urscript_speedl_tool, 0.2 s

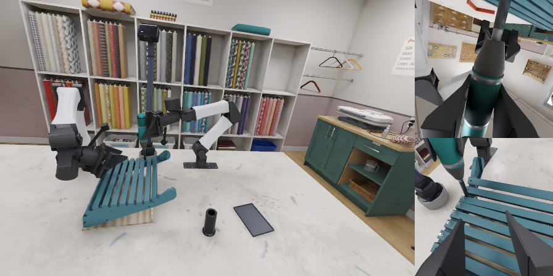R -311 385 684, 66 50 55, 66 -5 -75, 62. L -261 336 779, -73 16 -67, 68 3 -73, 37. Camera 556, 4 37 93, 99 -11 0

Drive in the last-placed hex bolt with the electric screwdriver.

speedl(in_tool([0.000, 0.000, 0.000, 0.00, 0.00, 0.00]), a=5) # right
rq_move(44) # right
speedl(in_tool([-0.002, 0.008, 0.001, -0.03, -0.01, 0.03]), a=5) # left
rq_move(162) # left
